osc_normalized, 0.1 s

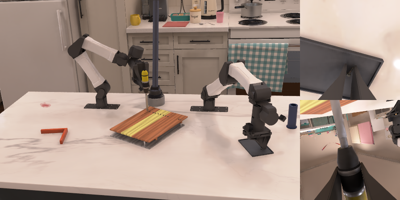R 191 -11 937, 84 52 -18, -52 85 1, 32. L 478 557 778, 4 -7 -100, 88 47 1, 11. Camera 2036 417 1634, -90 -20 -38, -19 98 -6

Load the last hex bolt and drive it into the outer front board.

[0.000, 0.000, 0.000, -0.004, -0.002, -0.002, 0.27, 0.000, 0.000, 0.000, 0.000, 0.000, 0.000, 0.70]
